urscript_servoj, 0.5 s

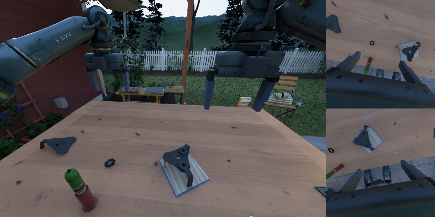R joints 116 33 -76 95 -63 115 -109, 395 -136 392, -1 -1 -100, 0 -100 1, 110. L joints 115 34 -85 67 -78 115 -144, 523 246 379, 0 0 -100, 0 -100 0, 110. Torso joints 328. Base. Head 6 29. Camera 122 10 523, 87 9 -48, 10 -100 0
servoj([2.0303, 0.5844, -1.3208, 1.6665, -1.0991, 2.0057, -1.9037]) # right
rq_move(0) # right
servoj([2.0015, 0.5982, -1.4837, 1.1624, -1.3560, 2.0094, -2.5124]) # left
rq_move(0) # left
set_torso([0.328])
set_base([0.000, 0.000, 0.0000])
set_head([0.0982, 0.5002])

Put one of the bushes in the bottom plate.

servoj([2.0317, 0.5891, -1.3188, 1.6721, -1.0966, 2.0059, -1.9014]) # right
servoj([2.0040, 0.5991, -1.4824, 1.1689, -1.3542, 2.0107, -2.5066]) # left
set_base([0.060, 0.045, -0.0001])
